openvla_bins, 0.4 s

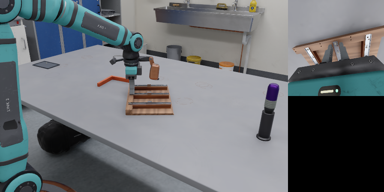R -54 -26 1240, 0 92 40, 1 -40 92, 22. Base. Camera 526, -1 -91 -41

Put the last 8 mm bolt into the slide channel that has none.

128 125 127 128 128 128 52 128 128 128
